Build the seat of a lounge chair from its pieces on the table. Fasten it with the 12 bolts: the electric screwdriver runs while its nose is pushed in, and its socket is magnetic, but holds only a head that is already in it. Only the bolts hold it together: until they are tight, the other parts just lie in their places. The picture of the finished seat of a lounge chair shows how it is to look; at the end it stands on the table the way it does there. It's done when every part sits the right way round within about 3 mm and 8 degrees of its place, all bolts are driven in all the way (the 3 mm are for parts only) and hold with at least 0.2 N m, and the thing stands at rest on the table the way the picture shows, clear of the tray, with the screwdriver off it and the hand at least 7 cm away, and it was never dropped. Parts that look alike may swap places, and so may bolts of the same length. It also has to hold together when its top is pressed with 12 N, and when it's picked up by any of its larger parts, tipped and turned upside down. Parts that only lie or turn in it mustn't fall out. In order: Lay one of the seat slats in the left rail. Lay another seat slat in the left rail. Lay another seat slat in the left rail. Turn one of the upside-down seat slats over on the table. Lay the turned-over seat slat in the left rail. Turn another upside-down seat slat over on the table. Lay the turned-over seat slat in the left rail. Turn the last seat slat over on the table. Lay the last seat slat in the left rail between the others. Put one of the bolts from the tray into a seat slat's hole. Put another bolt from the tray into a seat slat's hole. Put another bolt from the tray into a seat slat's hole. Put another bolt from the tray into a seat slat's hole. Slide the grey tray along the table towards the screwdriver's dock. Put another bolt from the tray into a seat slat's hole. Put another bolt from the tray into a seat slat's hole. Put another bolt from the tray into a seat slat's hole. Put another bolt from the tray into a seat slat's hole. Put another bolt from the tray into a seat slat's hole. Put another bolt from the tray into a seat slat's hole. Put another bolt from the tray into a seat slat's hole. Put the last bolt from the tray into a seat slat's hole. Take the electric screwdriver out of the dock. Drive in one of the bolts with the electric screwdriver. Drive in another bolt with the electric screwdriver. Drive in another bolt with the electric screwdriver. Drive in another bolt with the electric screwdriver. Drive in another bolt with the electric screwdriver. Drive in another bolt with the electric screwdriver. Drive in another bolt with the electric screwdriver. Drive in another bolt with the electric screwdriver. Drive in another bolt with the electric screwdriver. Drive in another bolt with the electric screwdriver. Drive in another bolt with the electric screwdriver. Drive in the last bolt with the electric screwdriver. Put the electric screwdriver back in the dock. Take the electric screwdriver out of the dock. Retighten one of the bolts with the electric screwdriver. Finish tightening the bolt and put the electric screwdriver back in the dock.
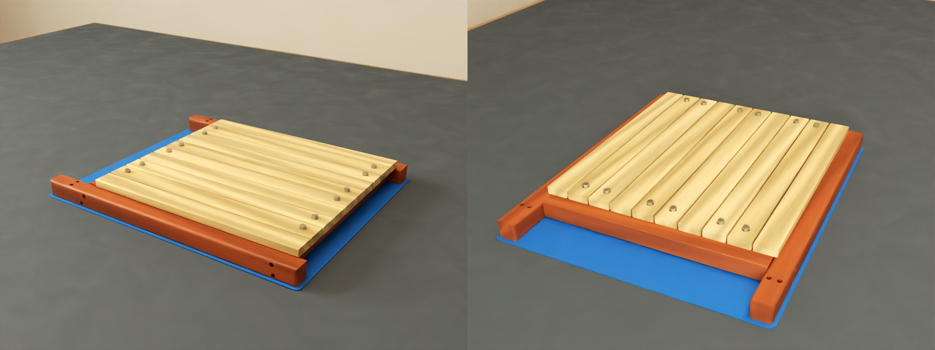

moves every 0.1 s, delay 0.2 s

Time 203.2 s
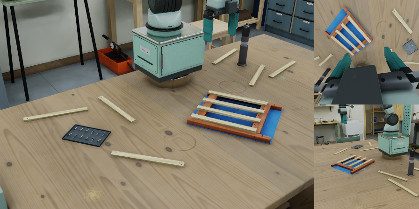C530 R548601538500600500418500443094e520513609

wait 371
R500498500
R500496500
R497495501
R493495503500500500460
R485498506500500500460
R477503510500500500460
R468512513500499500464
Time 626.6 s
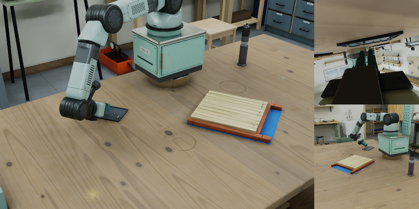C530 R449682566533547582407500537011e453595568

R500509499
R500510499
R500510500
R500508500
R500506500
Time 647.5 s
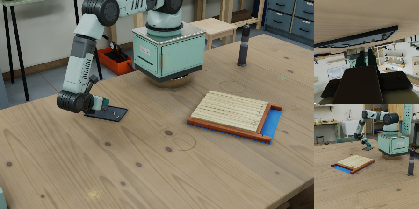C530 R447682577538547580410500543011e450589571

R500507500
R500510500
R501510500
R501509500e498509501
R500507500
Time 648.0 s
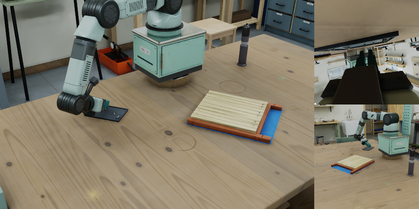C530 R447685577538547580410500543011e450591571

R499506501
hold
R500501500
R500501499500500500489
hold
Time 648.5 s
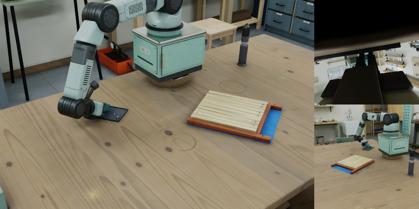C530 R447688577538547580410500543011e449595571

hold
hold
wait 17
R500499500
R500497500
R502493500499500502500
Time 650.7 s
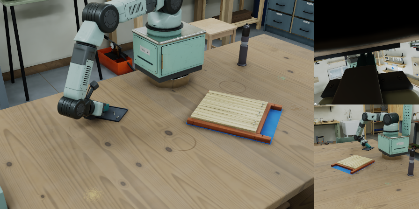C530 R447688577538547580410500543006e449595571

R505489499498500503500
R512486498496501505500
R519484497494502508500
R529484497492503512500
R537485496491504514500
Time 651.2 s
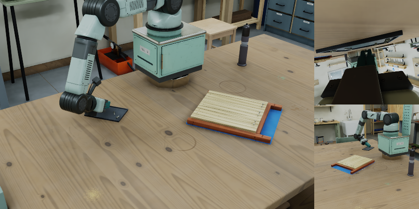C530 R450683576536552578410497543006e452583570

R543487497490505515500
R546489499489505515500
R547492501489505514500e532459502
R549493502489505514500
R548494503489506514500
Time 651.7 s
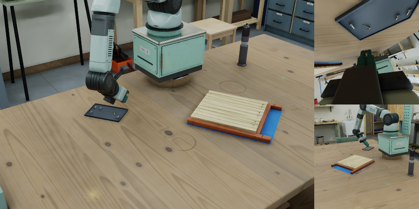C530 R468677575526570567415483550006e463563569

R548494503488507513500
R548495504488507513500
R549495505488506513500
R549495507488506512500
R550496508487507512500
